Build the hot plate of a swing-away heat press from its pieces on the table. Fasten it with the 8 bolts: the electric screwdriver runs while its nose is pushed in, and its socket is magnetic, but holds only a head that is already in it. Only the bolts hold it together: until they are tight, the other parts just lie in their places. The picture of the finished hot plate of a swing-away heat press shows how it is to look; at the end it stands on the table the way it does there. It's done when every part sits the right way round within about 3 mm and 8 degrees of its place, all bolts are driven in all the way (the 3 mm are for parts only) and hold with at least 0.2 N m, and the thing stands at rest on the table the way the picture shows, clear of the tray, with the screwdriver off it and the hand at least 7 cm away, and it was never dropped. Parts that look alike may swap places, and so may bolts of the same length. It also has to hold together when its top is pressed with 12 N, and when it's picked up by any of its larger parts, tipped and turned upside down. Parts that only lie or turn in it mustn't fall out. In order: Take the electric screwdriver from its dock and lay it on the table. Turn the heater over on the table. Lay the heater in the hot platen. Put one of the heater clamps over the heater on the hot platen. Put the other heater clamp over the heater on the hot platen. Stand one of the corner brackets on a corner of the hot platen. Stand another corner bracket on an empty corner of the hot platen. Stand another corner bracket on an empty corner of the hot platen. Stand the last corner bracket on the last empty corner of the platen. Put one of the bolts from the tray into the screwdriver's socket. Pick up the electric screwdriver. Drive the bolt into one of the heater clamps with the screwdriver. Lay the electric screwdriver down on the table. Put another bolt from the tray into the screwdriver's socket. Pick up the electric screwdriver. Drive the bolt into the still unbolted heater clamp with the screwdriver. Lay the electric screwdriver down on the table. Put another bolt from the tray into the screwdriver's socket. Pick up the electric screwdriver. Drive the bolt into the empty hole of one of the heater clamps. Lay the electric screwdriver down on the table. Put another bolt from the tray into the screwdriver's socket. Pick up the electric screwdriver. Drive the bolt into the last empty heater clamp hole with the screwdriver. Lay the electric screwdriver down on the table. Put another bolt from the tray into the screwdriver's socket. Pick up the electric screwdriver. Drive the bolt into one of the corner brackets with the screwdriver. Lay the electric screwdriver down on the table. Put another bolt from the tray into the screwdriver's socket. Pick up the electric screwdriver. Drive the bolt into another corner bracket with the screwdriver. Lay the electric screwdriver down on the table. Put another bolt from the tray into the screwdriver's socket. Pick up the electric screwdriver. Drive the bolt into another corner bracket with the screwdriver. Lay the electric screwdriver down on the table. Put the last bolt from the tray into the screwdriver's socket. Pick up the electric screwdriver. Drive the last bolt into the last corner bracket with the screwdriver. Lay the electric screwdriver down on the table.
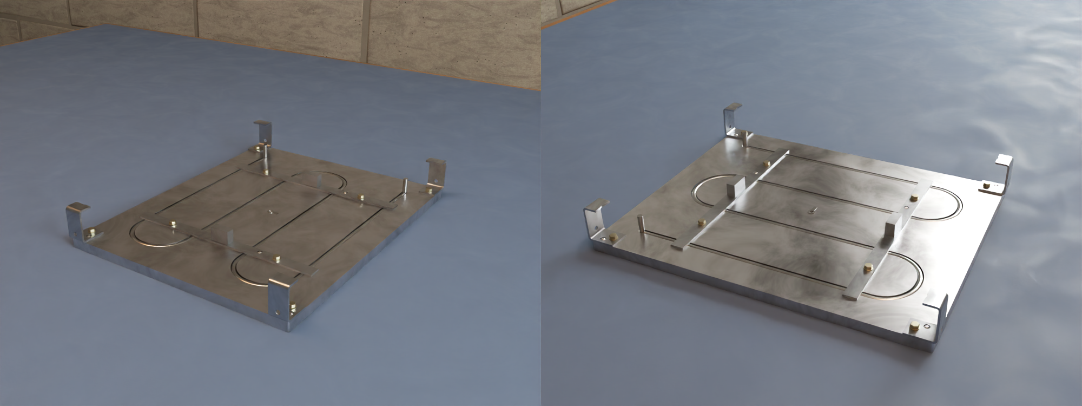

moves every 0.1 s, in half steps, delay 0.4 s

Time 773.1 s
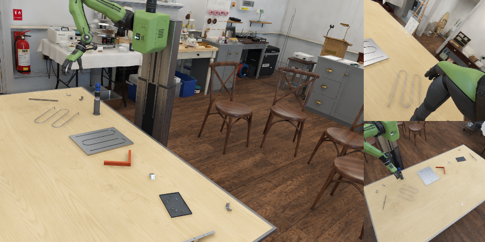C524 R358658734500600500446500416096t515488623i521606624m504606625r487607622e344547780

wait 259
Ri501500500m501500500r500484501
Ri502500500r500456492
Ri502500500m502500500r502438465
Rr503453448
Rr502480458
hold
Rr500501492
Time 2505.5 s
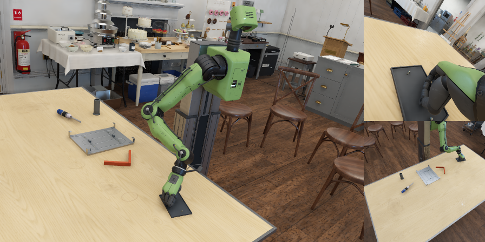C524 R523726532499600497456497410000t518539606i520552607m507544569r490540561e489656610

R500492502r500501499
R500496500m500501499r499501499
R500498500
hold
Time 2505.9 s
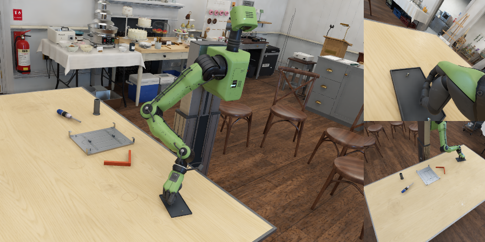C524 R524723532498600496456495410000t518539606i520552607m507544565r490541559e488655610

R500500500500500500500
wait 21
Rt500502499
hold
hold
hold
hold
hold
hold
hold
hold
Ri500496498
hold
hold
hold
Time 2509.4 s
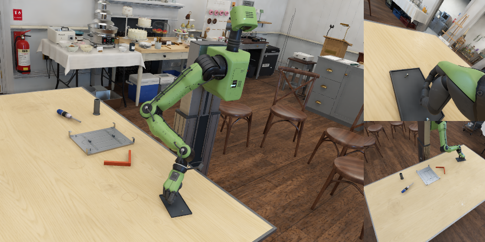C524 R523722532498600495456495410000t518539606i520552607m507545564r489542557e487654610

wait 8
R502496500
R502484500e500486500
R500468500e500468500
R500454500e500452500
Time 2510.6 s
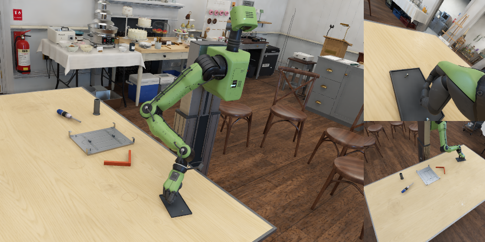C524 R523722532498600495456495410000t518539606i519551608m507545564r489542557e487654610

R500448500e500446500
R500448500e500446500
R498456500e500454500
R498472500
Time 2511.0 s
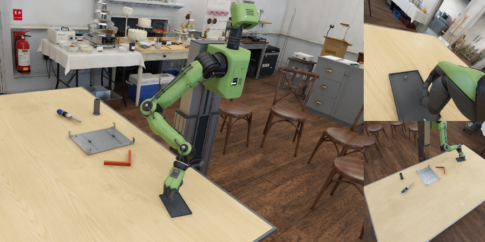C524 R524718532498600495456495410000t518539606i519551608m507545564r489542557e487651610

hold
R502498500
hold
hold
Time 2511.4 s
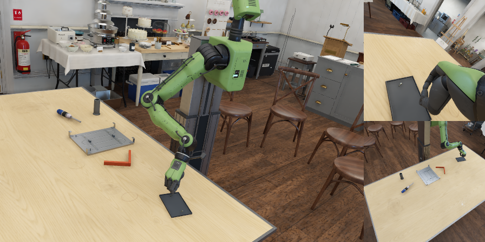C524 R523708532498600495456495410000t518539606i519551608m507545564r489542557e487641609

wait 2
R498500498
R490506488502504500500
R480512474501508504500
R467512456501514506500
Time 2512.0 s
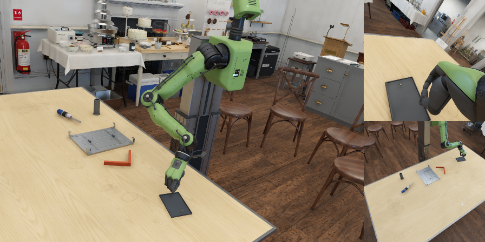C524 R524707532498600495456495410000t518539606i519551608m507545564r489542557e487639609

R456508438500518510500
R449502430500520510500
R449500432502518511500
R454504447505516509500
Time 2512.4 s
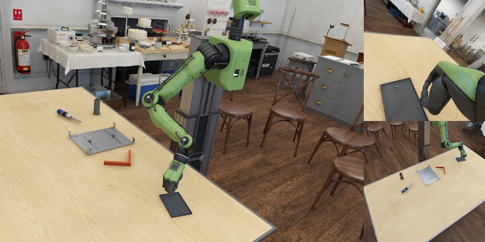C524 R521709529496600495453494412000t518539606i519551608m507545564r489542557e488640608

R465510466505512505500
R480508484
hold
R496496501500500500500
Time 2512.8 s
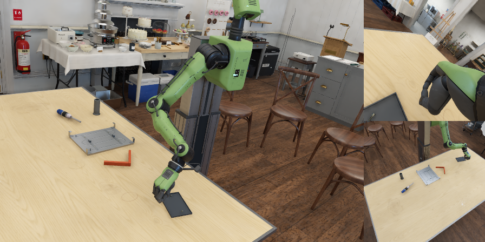C524 R510710515488599497442491419000t518539606i519551608m507545564r489542557e495643600

hold
hold
hold
B498500500
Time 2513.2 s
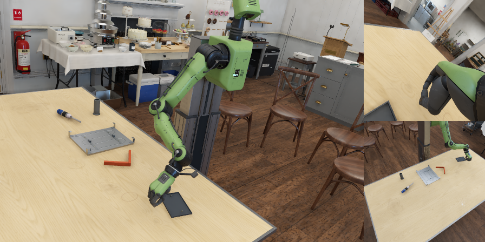C524 R507712512486599500439491422000t518539606i519551608m507545564r489542557e499644596

B494500500
B488500501
R500498502 B483500501
R502498502 B477500501
B472500501
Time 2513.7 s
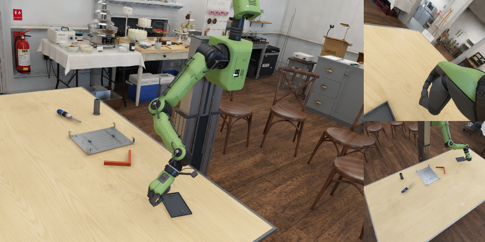C524 R507712512486599500439491422000t518539606i519551608m507545564r489542557e498644596

B466500501
Ri501496497 B462500502
R500498500 B457500502
B453500502
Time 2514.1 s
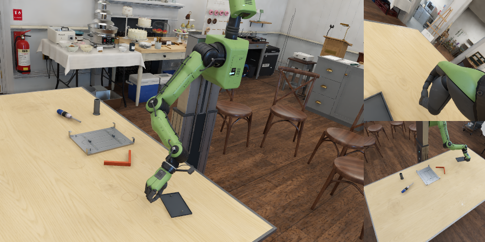C524 R503712519486599500439491421000t518539606i519551608m507545564r489542557e494644601

B448500502
B444500503
R502498502 B440500503
B437500503
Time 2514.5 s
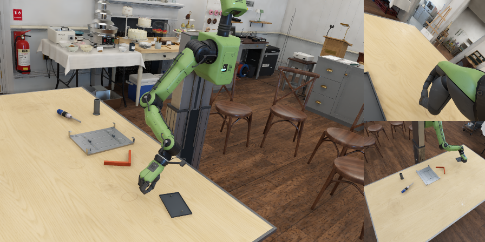C524 R494712532486599500439491421000t518539606i519551607m507545564r489542557e486644614

B434500503
R500500500 B431500503
B428500504
B426499504
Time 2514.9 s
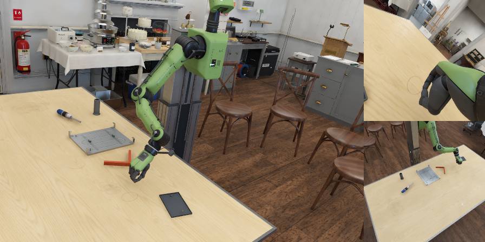C524 R481712551486599500440491421000t518539606i519551607m507545564r489542557e473644632

R502498500500498500500 B425499504
R500498500 B424500502
R496500501500500500500 B423500501
B422500503
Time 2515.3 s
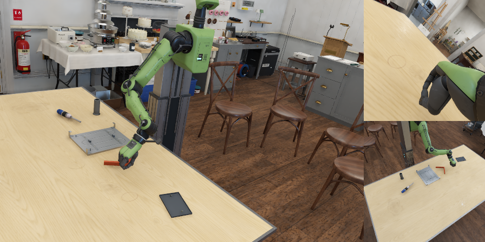C524 R465712573486599500440491420000t518539606i519551607m507545564r489542557e457644654

R502500500 B421500504
B422500503
B423500504
B424500504
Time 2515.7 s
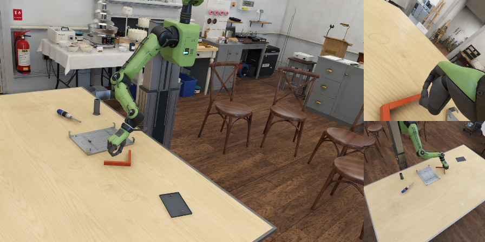C524 R447712598486599499441491419000t518539606i519551607m507545564r489542557e438644679

B425500504
B428500503
B430500503
B432500503
